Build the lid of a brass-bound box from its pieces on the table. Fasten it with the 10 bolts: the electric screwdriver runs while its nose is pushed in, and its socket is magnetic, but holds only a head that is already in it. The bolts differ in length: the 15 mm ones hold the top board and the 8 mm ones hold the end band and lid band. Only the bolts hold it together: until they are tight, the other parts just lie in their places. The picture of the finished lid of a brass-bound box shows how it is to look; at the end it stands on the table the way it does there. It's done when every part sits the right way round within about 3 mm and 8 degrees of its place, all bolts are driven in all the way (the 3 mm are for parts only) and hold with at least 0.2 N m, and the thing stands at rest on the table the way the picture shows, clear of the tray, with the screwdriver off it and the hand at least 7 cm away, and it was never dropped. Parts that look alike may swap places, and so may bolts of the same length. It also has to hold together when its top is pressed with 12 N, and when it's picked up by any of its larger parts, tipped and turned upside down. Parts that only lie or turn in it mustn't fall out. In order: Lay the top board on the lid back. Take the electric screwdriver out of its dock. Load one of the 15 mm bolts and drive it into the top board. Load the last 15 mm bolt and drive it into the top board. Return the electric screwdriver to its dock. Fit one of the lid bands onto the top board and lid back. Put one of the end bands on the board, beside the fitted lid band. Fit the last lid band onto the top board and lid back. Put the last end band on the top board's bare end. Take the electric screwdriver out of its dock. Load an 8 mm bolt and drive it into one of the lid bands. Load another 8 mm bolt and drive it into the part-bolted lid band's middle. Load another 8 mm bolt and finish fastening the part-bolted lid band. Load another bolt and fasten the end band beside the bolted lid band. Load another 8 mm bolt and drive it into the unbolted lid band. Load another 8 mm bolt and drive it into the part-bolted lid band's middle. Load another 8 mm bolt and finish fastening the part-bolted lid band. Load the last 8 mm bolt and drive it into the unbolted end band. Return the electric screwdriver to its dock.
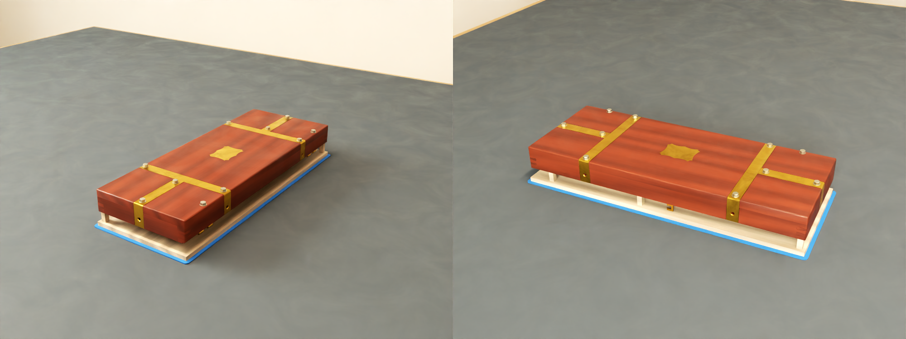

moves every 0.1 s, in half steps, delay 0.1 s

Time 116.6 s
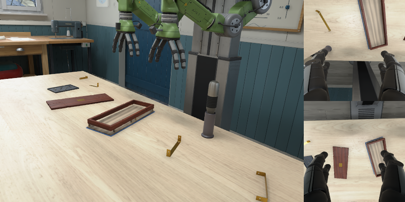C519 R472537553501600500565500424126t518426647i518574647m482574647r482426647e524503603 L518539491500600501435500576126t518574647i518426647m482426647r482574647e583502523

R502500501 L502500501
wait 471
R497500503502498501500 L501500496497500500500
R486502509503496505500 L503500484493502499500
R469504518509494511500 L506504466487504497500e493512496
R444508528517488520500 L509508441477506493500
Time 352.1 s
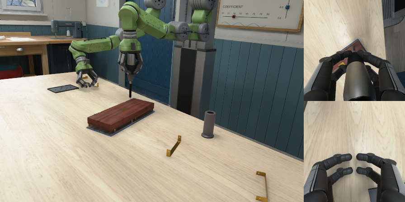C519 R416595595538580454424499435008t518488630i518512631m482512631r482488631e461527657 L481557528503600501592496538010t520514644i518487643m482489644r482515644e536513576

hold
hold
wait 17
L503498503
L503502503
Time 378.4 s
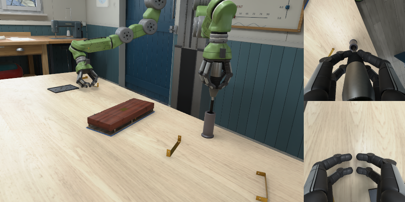C519 R417595595538580454424499435008t518488630i518512631m482512631r482488631e460526657 L561555463503600500598497518010t521514644i518487643m482490643r482514644e565506540

L502540504
L502540504
L502534504
L502526504
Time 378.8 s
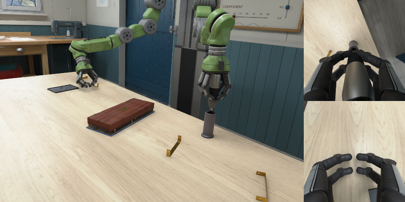C519 R417595595538580454424499435008t518488630i518512631m482512631r482488631e460526657 L562564463503600500598497518010t521514644i518487643m482490643r482514644e565510540

L502520504
L500514503
L500508503
L499512504
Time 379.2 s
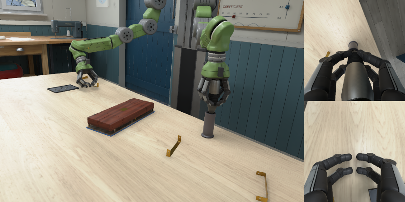C519 R417595595538580454424499435008t518488630i518512631m482512631r482488631e460526657 L562568463503600500598497518010t521514644i518487643m482490643r482514644e566513540

L499514504
L500516506
L502518504
hold
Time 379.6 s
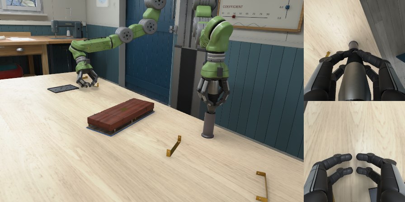C519 R417595596538580454424499435008t518488630i518512631m482512631r482488631e460526657 L562568463503600499598497518010t521513643i518487643m482490643r482514644e565513540

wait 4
L502520504t498488495i500522490m500520489r500477489
Lt498498499i500509496m500507496r500490496
Lt498515502i500488502m500485502r500511501
Lt498524503i500476503m500473503r500523502
Lt499525504i500473504m500470504r500526503
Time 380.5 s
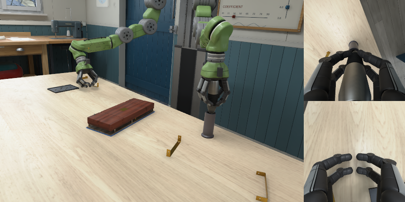C519 R417595596538580454424499435008t518488630i518512631m482512631r482488631e460526657 L561568463503600499598497518013t520515643i518486643m482488643r482515644e565513540

Lt499515502m500479502
Lt500504500i500493500m500493500r500507500
hold
L502512507r500499500
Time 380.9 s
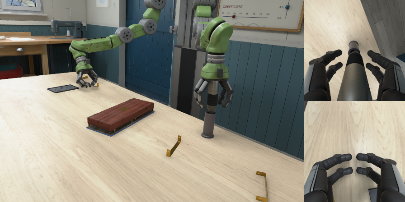C519 R417595596538580454424499435008t518488630i518512631m482512631r482488631e460526657 L561569463503600499598497518062t518540647i518461647m482460647r482540646e565513540

Lt500499500m500501500
hold
Lr500499500
Lt500504500i500496500m500496500r500504500
L503508505t500510500i500490500m500490500r500509500
L502502504t500515500i500485500m500485500r500515500
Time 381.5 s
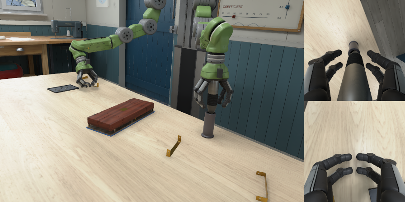C519 R417595596538580454424499435008t518488630i518512631m482512631r482488631e460526657 L561569463503600499598497518064t519540647i518460646m482460647r482540646e565513540

L502490504t500516500i500484500m500484500r500516500
L501480508
L497478519
L495480530
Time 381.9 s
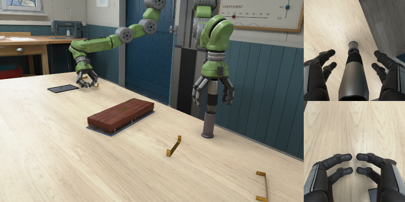C519 R417595595538580454424500435008t518488630i518512631m482512631r482488631e460526657 L562567464503600499598497518097t519557647i518444647m482444647r482556647e565513541

L492484543
L490488552i500499500r500501500
L491490556
L491492553
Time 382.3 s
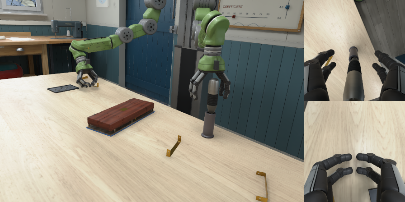C519 R417595595538580454424499435008t518488630i518512631m482512631r482488631e460526657 L560564473503600499598497518099t519558647i518442647m482443647r482558647e565515548

L493494542
L496496529
hold
hold
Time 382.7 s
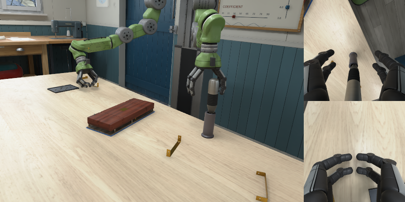C519 R417595595538580454424499435008t518488630i518512631m482512631r482488631e460526657 L558563481503600499598497518099t519558647i518442647m482443647r482558647e565518556

hold
hold
hold
hold
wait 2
